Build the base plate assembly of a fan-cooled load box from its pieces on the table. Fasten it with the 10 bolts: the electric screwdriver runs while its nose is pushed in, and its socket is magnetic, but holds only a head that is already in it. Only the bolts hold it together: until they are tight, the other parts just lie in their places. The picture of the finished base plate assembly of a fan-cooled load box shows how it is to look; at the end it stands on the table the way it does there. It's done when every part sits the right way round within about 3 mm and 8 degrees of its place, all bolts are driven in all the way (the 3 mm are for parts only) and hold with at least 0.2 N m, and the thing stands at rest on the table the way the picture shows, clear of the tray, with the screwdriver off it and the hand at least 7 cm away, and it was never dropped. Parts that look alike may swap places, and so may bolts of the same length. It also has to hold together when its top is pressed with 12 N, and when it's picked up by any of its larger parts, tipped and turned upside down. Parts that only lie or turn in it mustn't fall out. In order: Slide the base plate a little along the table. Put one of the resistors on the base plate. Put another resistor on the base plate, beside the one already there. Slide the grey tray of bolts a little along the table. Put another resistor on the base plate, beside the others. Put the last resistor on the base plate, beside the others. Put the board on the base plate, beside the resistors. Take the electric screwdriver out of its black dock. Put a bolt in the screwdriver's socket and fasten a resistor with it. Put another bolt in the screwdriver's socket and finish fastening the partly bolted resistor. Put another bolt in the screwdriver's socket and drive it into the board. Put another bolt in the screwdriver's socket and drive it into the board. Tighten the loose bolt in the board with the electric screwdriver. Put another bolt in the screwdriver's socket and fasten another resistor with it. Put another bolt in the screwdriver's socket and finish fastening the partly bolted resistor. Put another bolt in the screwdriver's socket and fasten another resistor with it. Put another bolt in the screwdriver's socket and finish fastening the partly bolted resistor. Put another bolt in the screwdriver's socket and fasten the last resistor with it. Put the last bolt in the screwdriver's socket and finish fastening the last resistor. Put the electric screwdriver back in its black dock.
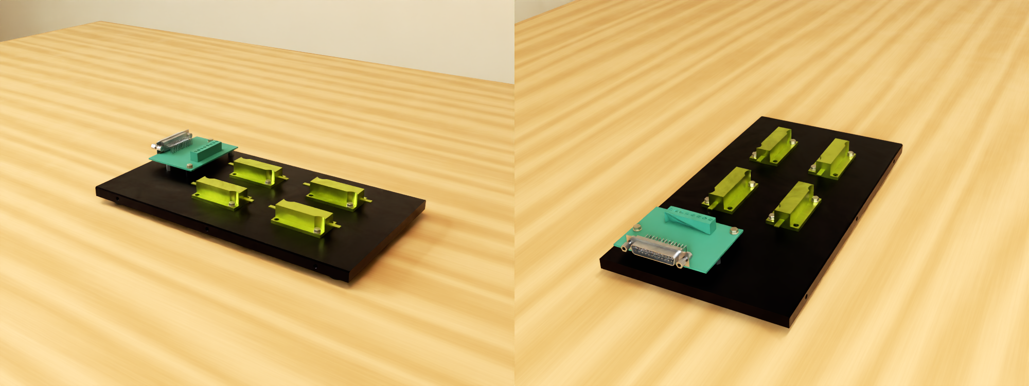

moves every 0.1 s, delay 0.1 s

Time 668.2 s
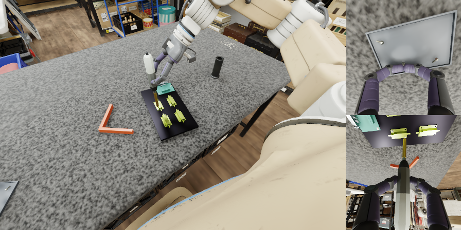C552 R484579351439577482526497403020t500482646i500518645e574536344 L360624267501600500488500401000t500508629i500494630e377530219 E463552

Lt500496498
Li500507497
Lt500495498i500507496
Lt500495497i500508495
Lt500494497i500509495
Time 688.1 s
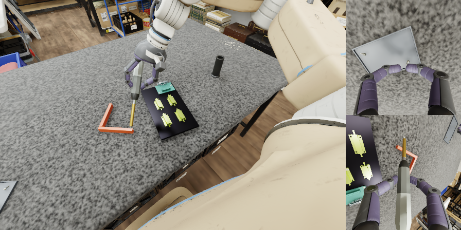C552 R472579344450585486422448465020t500482645i500519646e561524345 L362615252501600501474501403009t500513630i500488630e373524202 E463552

R535482505526463512500 L499500498500501501500
R538484503525463512500
R543485500525463511500
R544490498524465511500 L501499500
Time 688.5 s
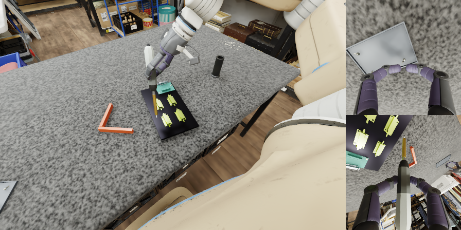C552 R487572347441580489464462415020t500482645i500519646e580524341 L361616251500600500471500404009t500513630i500488630e372525201 E463552

R542496497522469510500
R536502496518474508500
R527507496513481506500
R519511497509486504500
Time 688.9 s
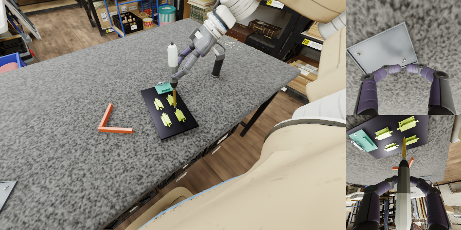C552 R503571347436575487510491401020t500482645i500519646e597529333 L361616251500600500471500404009t500513630i500488630e372525202 E463552

R511511498
R505510499502497500500
R502506499
R501502499
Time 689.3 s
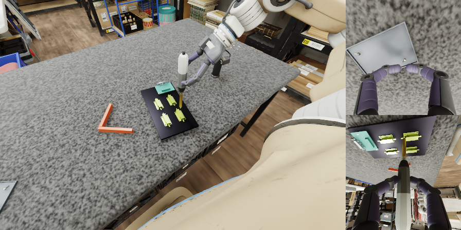C552 R509576346435574485523500403020t500482645i500519646e602532330 L361616251500600500471500404009t500513630i500488630e372525202 E463552

hold
hold
hold
hold
hold
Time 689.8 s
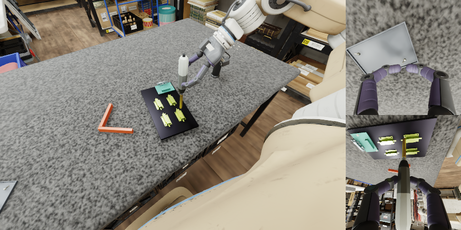C552 R509577346435574485523500403020t500482645i500519646e602532329 L361616251500600500471500404009t500513630i500488630e372525202 E463552

hold
hold
hold
hold
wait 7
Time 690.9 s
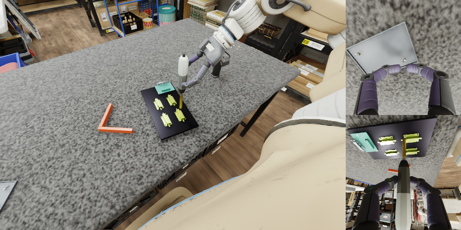C552 R509577346435574485523500403020t500482645i500519646e602532330 L361616251500600500471500404009t500513630i500488630e372525202 E463552

hold
hold
hold
hold
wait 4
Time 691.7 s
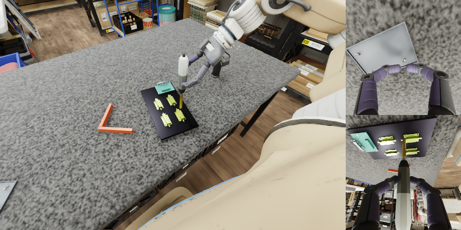C552 R509577346435574485523500403020t500482645i500519646e602532329 L361616251500600500471500404009t500513630i500488630e372525202 E463552

hold
hold
hold
hold
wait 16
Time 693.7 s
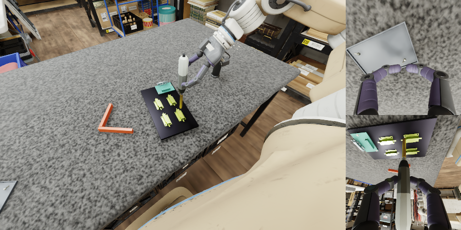C552 R509577346435574485523500403020t500482645i500519646e602532329 L361616251500600500471500404009t500513630i500488630e372525202 E463552

hold
hold
hold
hold
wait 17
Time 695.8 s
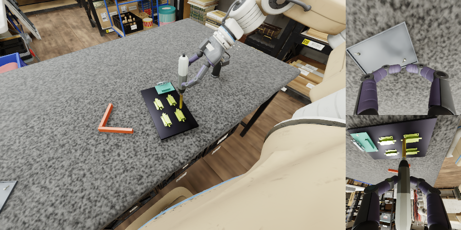C552 R509577346435574485523500403020t500482645i500519646e602532329 L361616251500600500471500404009t500513630i500488630e372525202 E463552

hold
hold
hold
hold
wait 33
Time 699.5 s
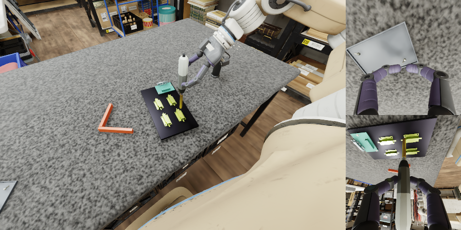C552 R509577346435574485523500403020t500482645i500519646e602532329 L361616251500600500471500404009t500513630i500488630e372525202 E463552

hold
hold
hold
hold
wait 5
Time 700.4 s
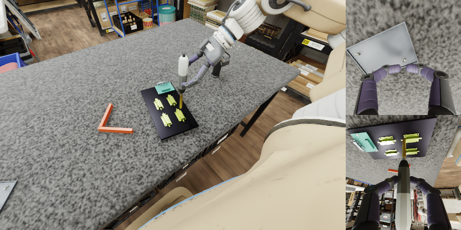C552 R509577346435574485523500403020t500482645i500519646e602532329 L361616251500600500471500404009t500513630i500488630e372525202 E463552

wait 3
R500498498
R500499497
R500499497
hold
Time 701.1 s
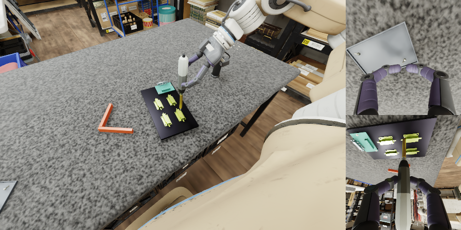C552 R509577346435574485523500403020t500482645i500519646e602532329 L361616251500600500471500404009t500513630i500488630e372525202 E463552

R500499498
R500501499
R500502499
R500501499
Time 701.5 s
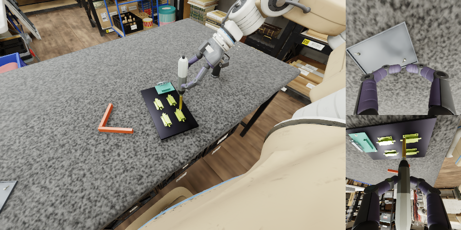C552 R509578346435574485523500403020t500482645i500519646e602533329 L361616251500600500471500404009t500513630i500488630e372525202 E463552

R500501499
R501501499
R501501498
R501501498
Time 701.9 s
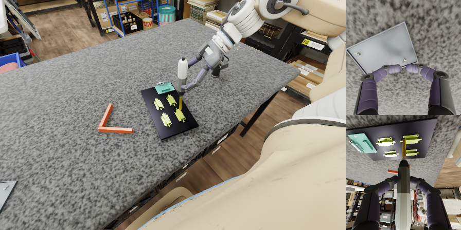C552 R509579346435574485523500403020t500482645i500519646e602533329 L361616251500600500471500404009t500513630i500488630e372525202 E463552

R500498499
hold
R500498499
hold
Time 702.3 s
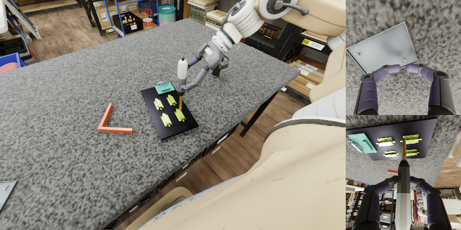C552 R509579346435574485523500403020t500482645i500519646e602533329 L361616251500600500471500404009t500513630i500488630e372525202 E463552

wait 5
R501497499
R501495499
R500495499
R500495499
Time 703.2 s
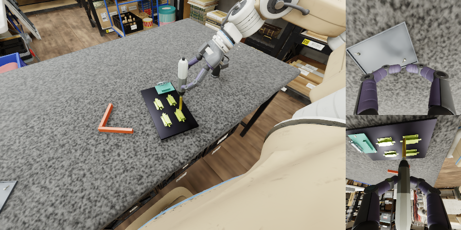C552 R509579346435574485523500403020t500482645i500519646e602533329 L361616251500600500471500404009t500513630i500488630e372525202 E463552

hold
hold
hold
hold
hold
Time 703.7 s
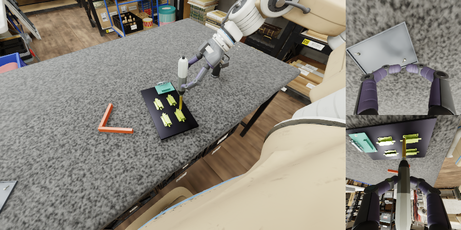C552 R509578346435574485523500403020t500482645i500519646e602533329 L361616251500600500471500404009t500513630i500488630e372525202 E463552

hold
hold
hold
hold
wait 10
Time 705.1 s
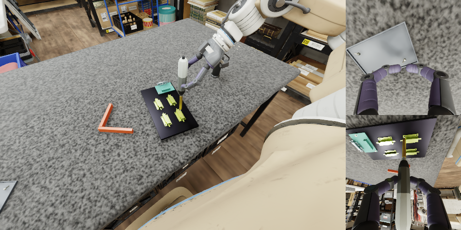C552 R509578346435574485523500403020t500482645i500519646e602533329 L361616251500600500471500404009t500513630i500488630e372525202 E463552

hold
hold
hold
hold
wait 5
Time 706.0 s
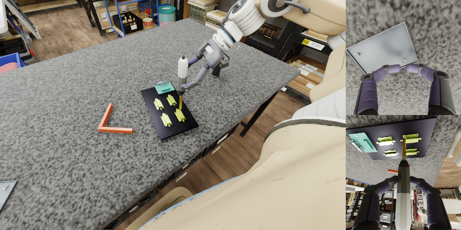C552 R509578346435574485523500403020t500482645i500519646e602533329 L361616251500600500471500404009t500513630i500488630e372525202 E463552

hold
hold
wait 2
R501498498
R500499498
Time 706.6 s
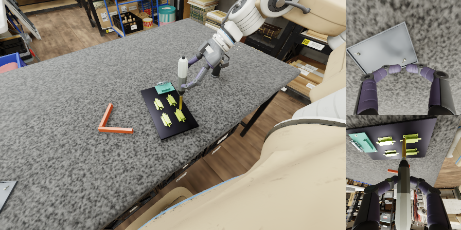C552 R509578346435574485523500403020t500482645i500519646e602533329 L361616251500600500471500404009t500513630i500488630e372525202 E463552

R500500499
R500501499
R501501499
R501501499
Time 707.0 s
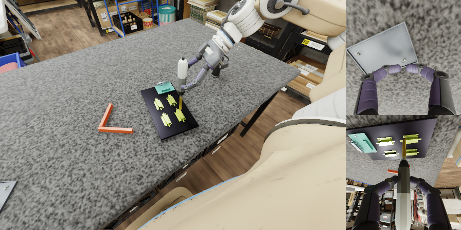C552 R509579345435574485523500403020t500482645i500519646e602533329 L361616251500600500471500404009t500513630i500488630e372525202 E463552

R501500499
R501501499
R501501499
R500501498
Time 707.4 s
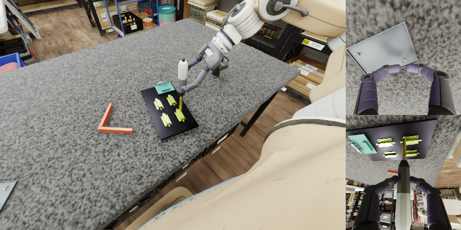C552 R509580346435574485523500403020t500482645i500519646e602533329 L361616251500600500471500404009t500513630i500488630e372525202 E463552

R500501498
hold
R500498499
hold
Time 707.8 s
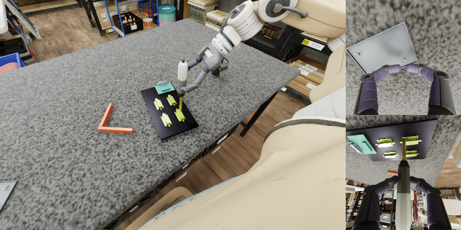C552 R509581346435574485523500403020t500482645i500519646e602534329 L361616251500600500471500404009t500513630i500488630e372525202 E463552

R500498499
hold
hold
hold
hold
hold
hold
hold
hold
hold
hold
hold
hold
hold
hold
hold
hold
hold
hold
hold
hold
hold
hold
hold
Ri500454470
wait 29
R501499499
R501500499
R501502499
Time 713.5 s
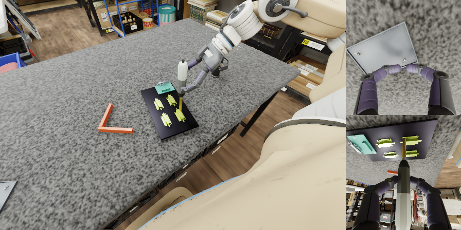C552 R509581346435574485523500403020t500482645i500519646e602534329 L361616251500600500471500404009t500513630i500488630e372525202 E463552

R501503499
hold
R501502499
hold
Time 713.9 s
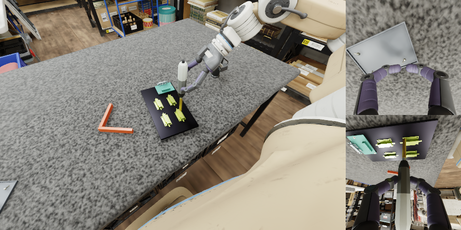C552 R509581346435574485523501403020t500482645i500519646e602534329 L361616251500600500471500404009t500513630i500488630e372525202 E463552

R501503499
hold
hold
R501503499
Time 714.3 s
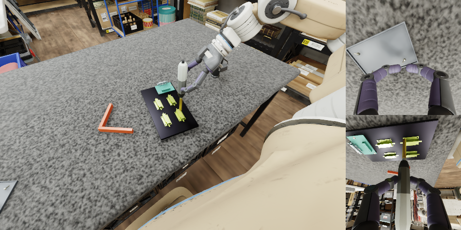C552 R509582346435574485523501403020t500482645i500519646e602534329 L361616251500600500471500404009t500513630i500488630e372525202 E463552

hold
hold
hold
R501503498
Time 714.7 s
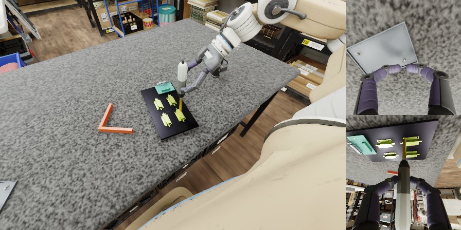C552 R509582346435574485523501403020t500482645i500519646e602534329 L361616251500600500471500404009t500513630i500488630e372525202 E463552

hold
R501503499500500498500
hold
hold
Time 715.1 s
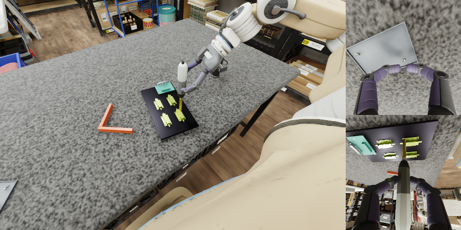C552 R509582346435575485524500403020t500482645i500519646e602534330 L361616251500600500471500404009t500513630i500488630e372525202 E463552

R501503498500500498500
hold
R500503499501500498500
hold
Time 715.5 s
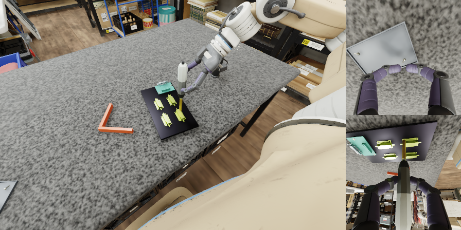C552 R509582346436576485524500403020t500482645i500519646e602534330 L361616251500600500471500404009t500513630i500488630e372525202 E463552

R501503499500500498500
hold
R501502498500501498500
R501503498
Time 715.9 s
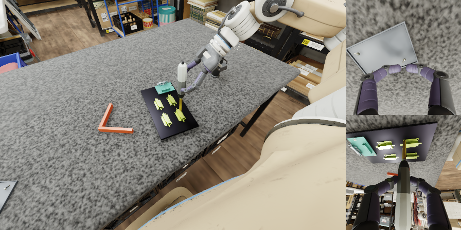C552 R509582346438577485524501403020t500482645i500519645e601533331 L361616251500600500471500404009t500513630i500488630e372525202 E463552

R501503499500500498500
hold
hold
hold
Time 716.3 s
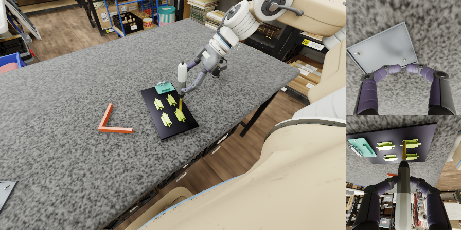C552 R509582346439578486523500403020t500482645i500519645e600533331 L361616251500600500471500404009t500513630i500488630e372525202 E463552

R501503498
hold
hold
R501503499
